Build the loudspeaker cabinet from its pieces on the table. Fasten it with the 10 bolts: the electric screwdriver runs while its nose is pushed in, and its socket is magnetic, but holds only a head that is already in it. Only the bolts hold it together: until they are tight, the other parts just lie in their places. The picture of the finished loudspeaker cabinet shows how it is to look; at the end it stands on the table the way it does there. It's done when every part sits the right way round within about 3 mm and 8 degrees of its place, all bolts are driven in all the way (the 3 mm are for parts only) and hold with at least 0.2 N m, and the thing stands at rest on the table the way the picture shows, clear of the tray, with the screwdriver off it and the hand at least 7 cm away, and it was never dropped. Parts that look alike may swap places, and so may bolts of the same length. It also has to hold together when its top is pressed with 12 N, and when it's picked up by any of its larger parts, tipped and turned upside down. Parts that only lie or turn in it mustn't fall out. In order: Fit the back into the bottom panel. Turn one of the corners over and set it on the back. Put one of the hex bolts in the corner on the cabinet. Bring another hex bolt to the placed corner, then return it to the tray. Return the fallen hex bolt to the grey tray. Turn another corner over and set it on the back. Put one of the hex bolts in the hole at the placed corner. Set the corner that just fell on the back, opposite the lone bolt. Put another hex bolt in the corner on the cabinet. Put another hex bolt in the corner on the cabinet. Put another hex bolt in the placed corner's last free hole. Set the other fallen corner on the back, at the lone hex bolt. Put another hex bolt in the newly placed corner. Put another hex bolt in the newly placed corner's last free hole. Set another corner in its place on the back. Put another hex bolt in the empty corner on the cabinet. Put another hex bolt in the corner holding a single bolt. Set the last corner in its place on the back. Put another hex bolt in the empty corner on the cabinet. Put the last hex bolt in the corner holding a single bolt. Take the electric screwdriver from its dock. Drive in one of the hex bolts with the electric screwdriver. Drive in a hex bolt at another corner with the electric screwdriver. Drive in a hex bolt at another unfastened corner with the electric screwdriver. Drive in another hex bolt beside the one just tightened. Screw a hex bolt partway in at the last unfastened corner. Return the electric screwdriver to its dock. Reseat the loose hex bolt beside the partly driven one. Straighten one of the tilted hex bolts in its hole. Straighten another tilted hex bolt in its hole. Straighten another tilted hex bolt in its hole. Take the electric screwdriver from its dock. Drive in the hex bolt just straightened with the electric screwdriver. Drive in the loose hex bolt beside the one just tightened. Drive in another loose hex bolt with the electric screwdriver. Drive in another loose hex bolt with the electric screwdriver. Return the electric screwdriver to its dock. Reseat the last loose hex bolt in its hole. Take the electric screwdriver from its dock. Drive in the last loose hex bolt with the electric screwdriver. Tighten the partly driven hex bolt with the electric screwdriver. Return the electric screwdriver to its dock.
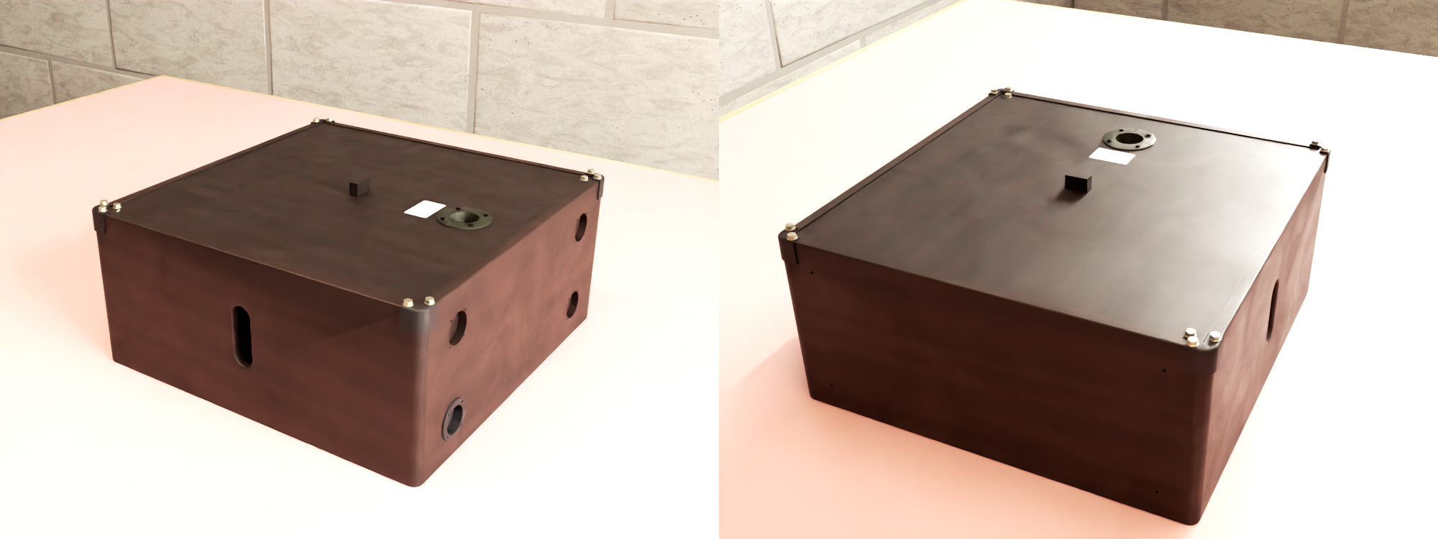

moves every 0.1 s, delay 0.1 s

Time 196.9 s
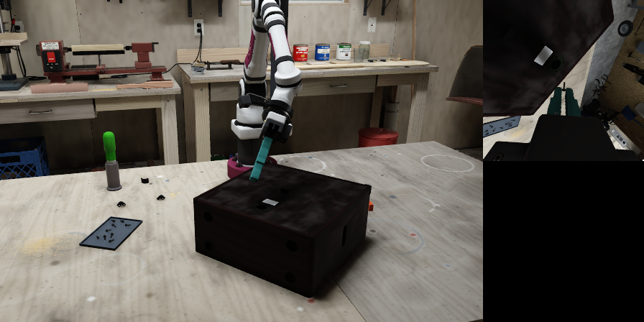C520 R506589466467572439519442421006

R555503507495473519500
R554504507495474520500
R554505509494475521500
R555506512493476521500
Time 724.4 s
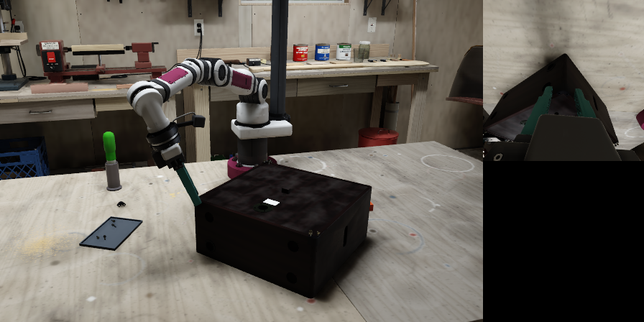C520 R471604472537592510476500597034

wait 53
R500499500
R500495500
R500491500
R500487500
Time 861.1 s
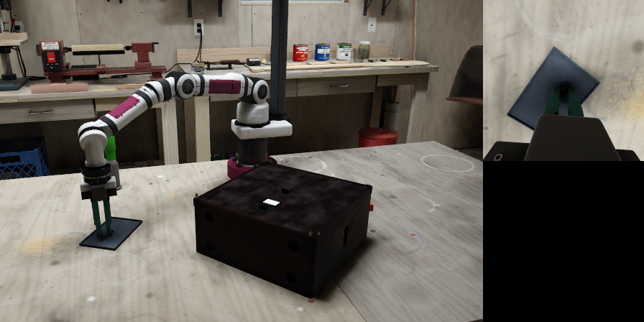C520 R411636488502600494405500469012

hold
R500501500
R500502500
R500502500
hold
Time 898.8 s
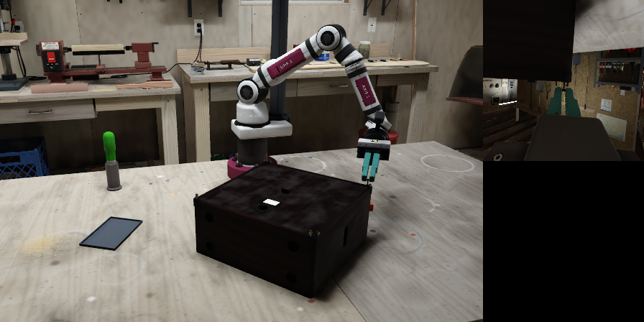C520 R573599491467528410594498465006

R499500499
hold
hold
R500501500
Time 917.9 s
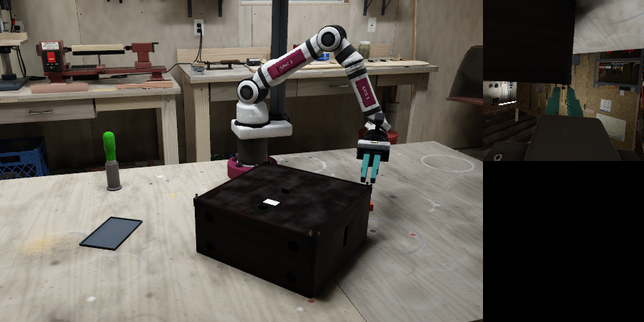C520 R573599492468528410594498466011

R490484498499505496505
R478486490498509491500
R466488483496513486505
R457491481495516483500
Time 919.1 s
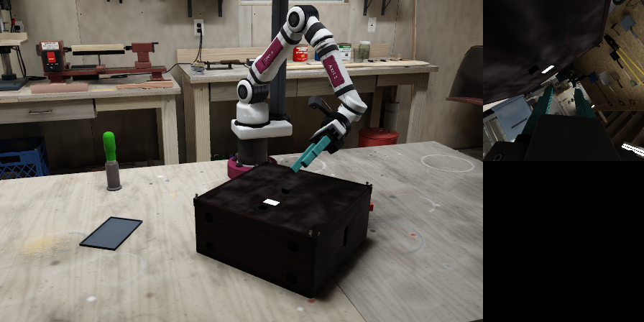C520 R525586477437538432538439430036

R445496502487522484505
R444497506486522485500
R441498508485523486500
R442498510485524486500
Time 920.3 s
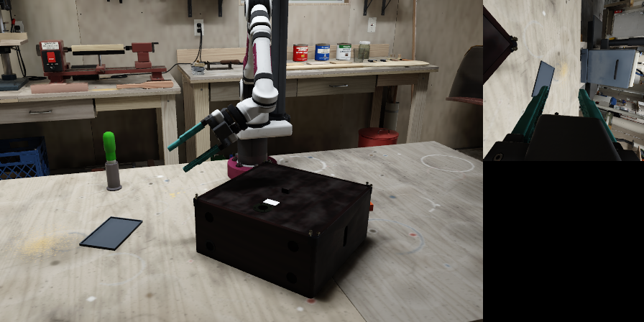C520 R455586491418554479445417503051

R455510531482526494500
R457511533482526495500
R459511536481527496500
R462510538481527497500
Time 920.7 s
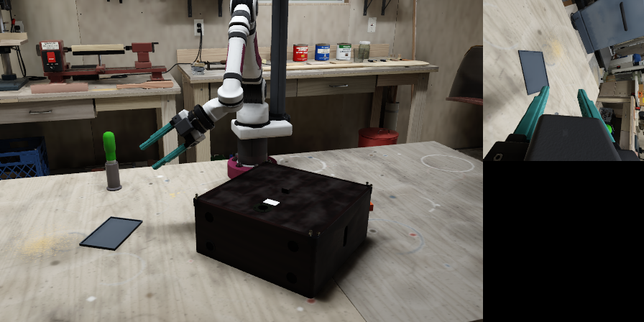C520 R436590504419558496447429546048

R465510540482527498500
R467511543482527499500
R468512547482528499500
R471513548482529500500
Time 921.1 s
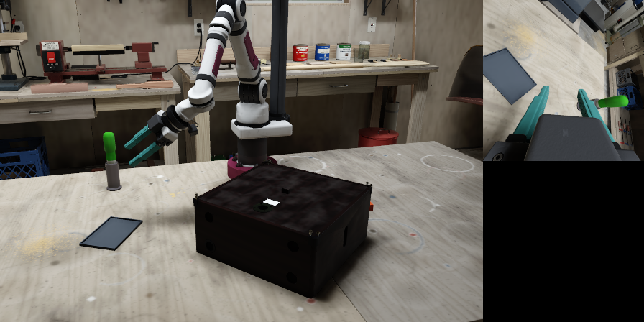C520 R420594521423563511470449581048

R474513547482529501500
R477514547482529502500
R479515547482529503500
R481515545484527503500
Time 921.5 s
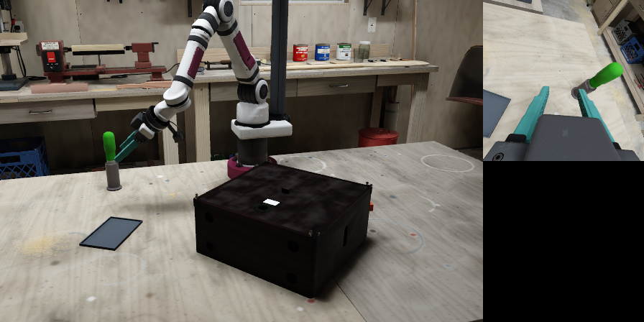C520 R408600542430567524509474596048

R484513541486525503500
R488511533489520503500
R491508523493514503500
R495505513496508502500
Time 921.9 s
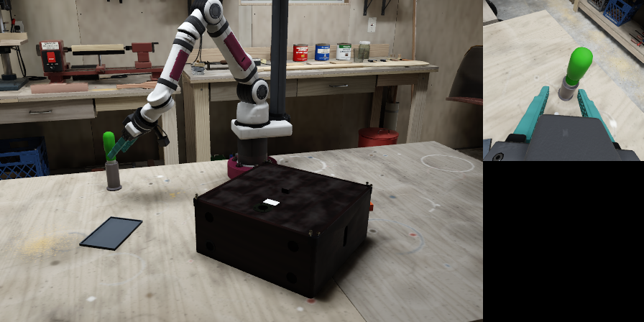C520 R401606559438571533543496590048

hold
hold
R500500500
hold
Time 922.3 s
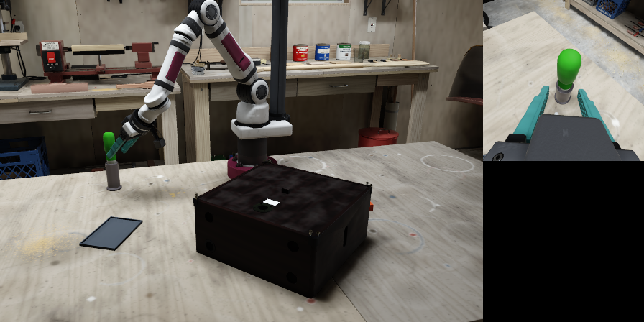C520 R400607562439571535550500587048

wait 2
R499501500
R497503503
R494505506
R490507508
R487508509
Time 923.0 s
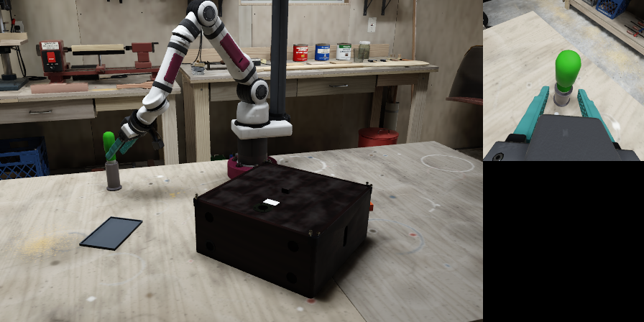C520 R398609564439571535550500587048

R488508508
R490507506
R494504504
R497501502
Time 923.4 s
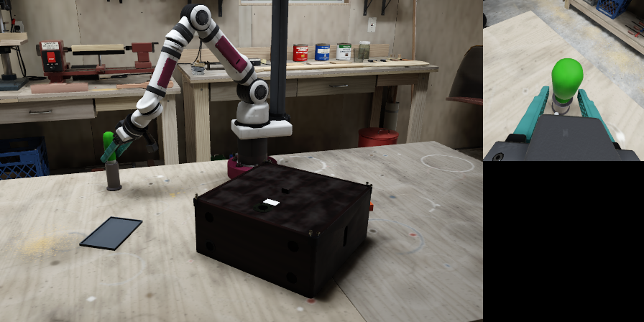C520 R393612567439571535550500587048

hold
R499500500
hold
R500500500
hold
R500500500500500500460
R500500500500500500460
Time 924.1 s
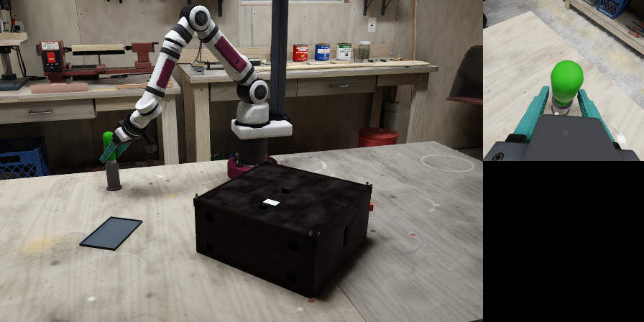C520 R393612567439571535550500587048

R500500500500500500460
R500500500500500500460
R500500500500500500470
hold
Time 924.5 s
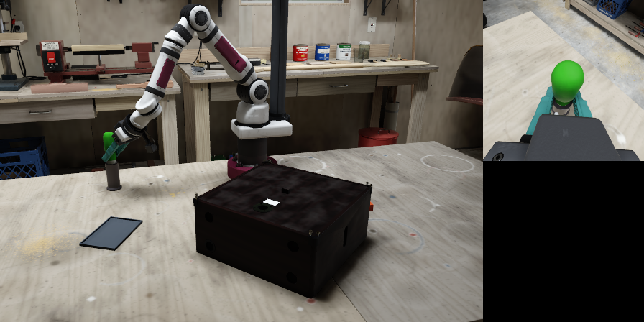C520 R392612567439571535550500587029

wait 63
R500498500
R500495500
R500490500
R499485500
R500479500
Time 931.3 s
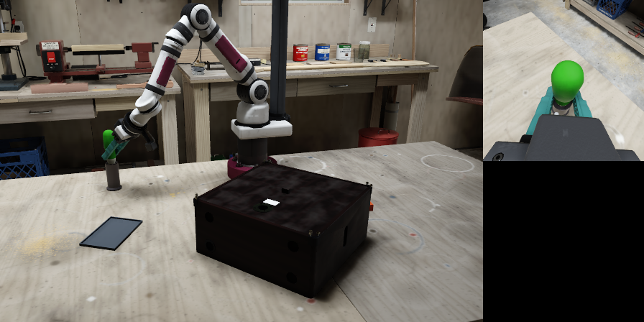C520 R392610567439571535549500587029

R501474500
R501468499
R500464499
R501463500
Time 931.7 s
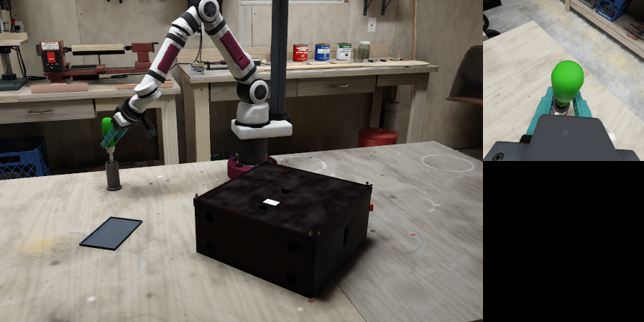C520 R393599567439571535549500587029

R503464498498501499500
R508469489494503498500
R516475478490505498500
R524484467486507496500
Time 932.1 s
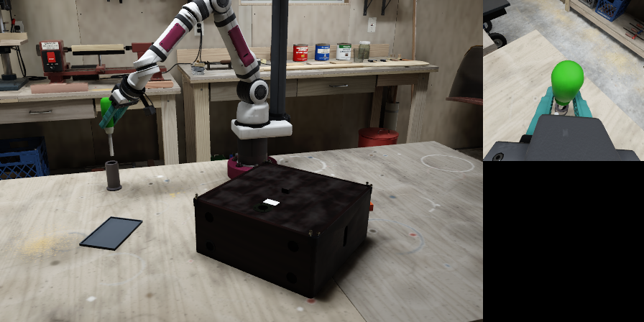C520 R395584565441574533551503586029

R532492460482509494500
R537496459481511492500
R541497461481513490500
R544498463483514488500
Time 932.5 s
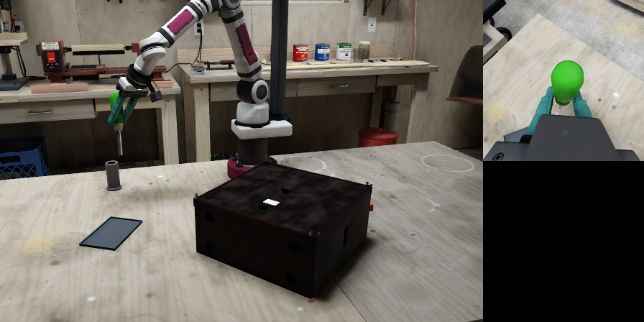C520 R408579550451584521563518576029

R546498465486515487500
R548498468488516486500
R549497470490517485500
R551496474493518485500
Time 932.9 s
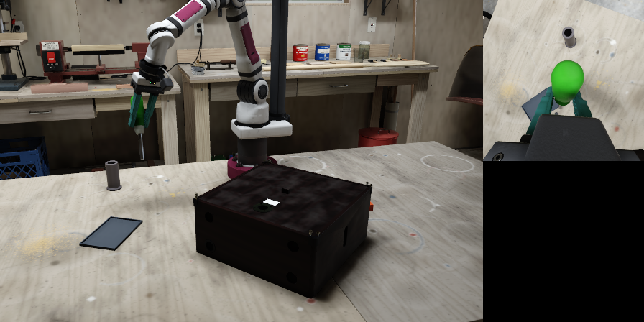C520 R428578535470595511581519555029

R554496478496519485500
R558495482500520484500
R559495487503520484500
R560496492507521485500
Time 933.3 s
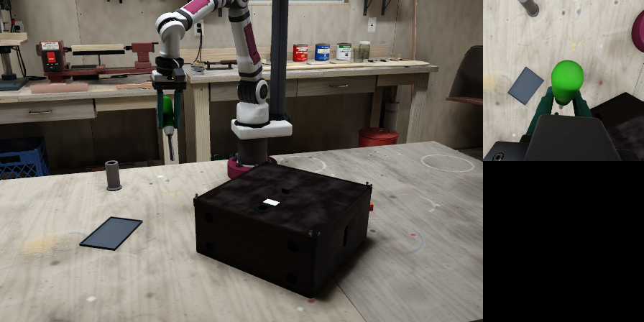C520 R451576525494599510595503530029

R560496496510521487500
R559497500514521488500
R558498504517521490500
R558497509521521493500
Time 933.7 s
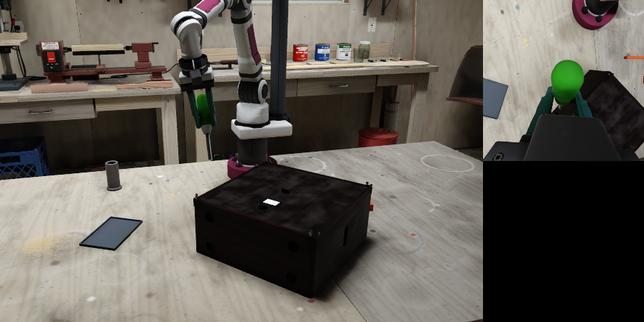C520 R477574523517596522599483499029

R558496514524520496500
R554496518527518499500
R547496520527516501500
R537499517523513503500
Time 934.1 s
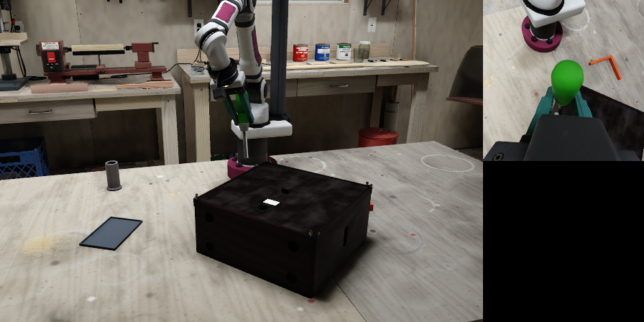C520 R501573529531583546592485465029

R526503512517509503500
R515504507510505502500
R506504503505502501500
hold
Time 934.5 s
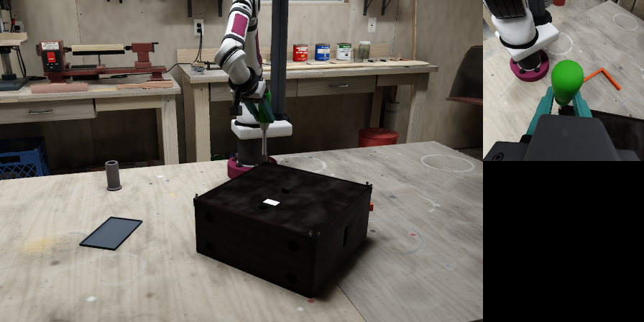C520 R513573534535571561587499451029

hold
hold
hold
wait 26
R500501500
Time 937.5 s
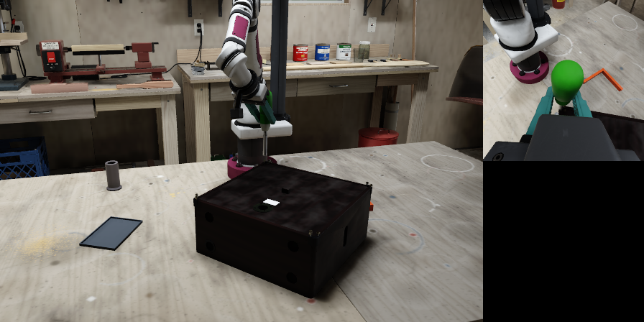C520 R514574535535571562587500450029

R500502500
R499504499
R499504498
R499504499
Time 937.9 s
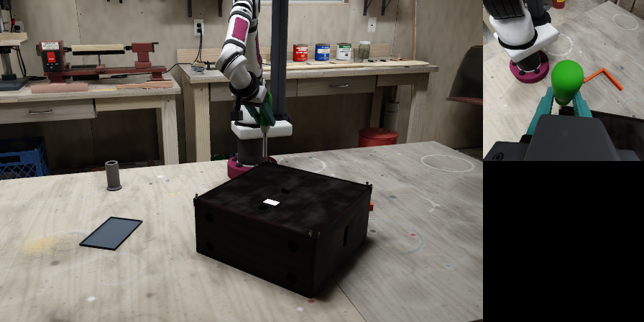C520 R513575535535570562587500450029

R500503500
R501502500
R500502499
R500502499
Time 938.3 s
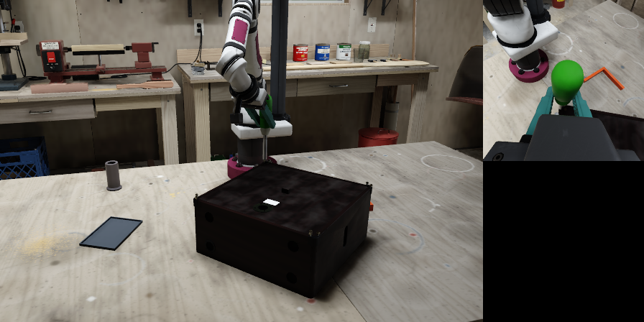C520 R514577534535570562587500450029

R500501499
R500502500
R500502500
R500503500
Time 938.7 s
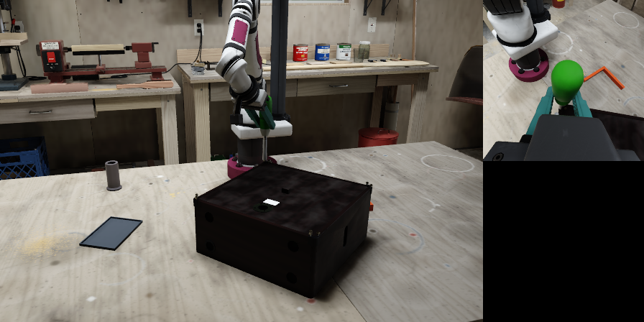C520 R513577534535571562587500450029

R500503500
hold
R500502501
hold
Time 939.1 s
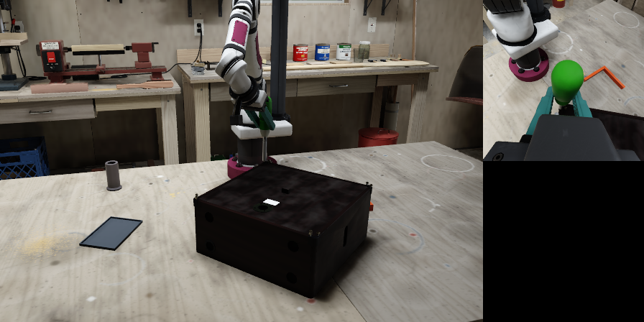C520 R513578534535570562587500450029

R500502500
hold
hold
hold
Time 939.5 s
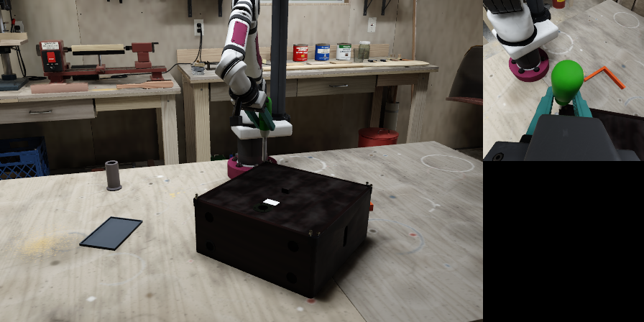C520 R513578534535570562587500450029

R500502500
hold
hold
R501502500
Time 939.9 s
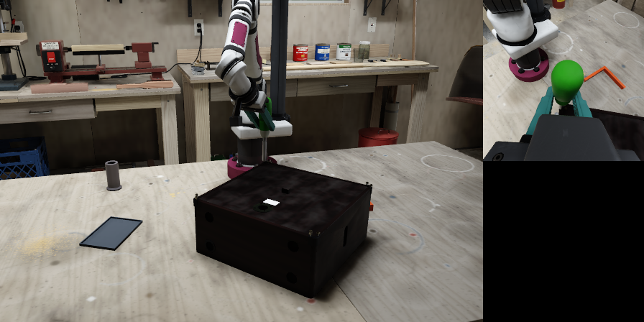C520 R513578534535570562587500450029

hold
hold
R500501500
hold
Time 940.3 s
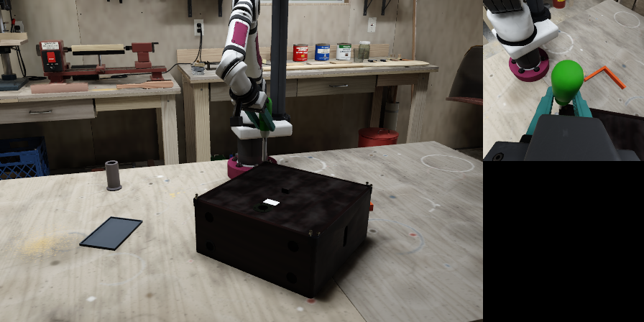C520 R513578534535570562587501450029

R500502500
hold
hold
hold
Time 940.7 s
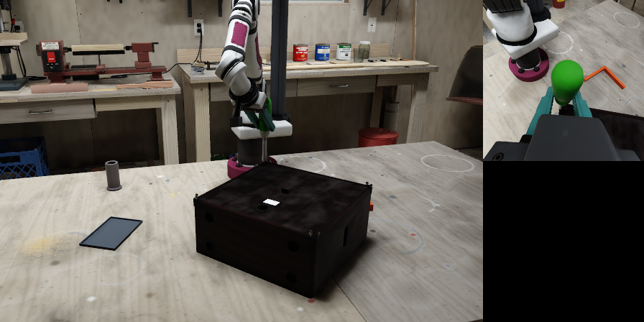C520 R513578534535570562587500450029

hold
hold
R500502500
hold
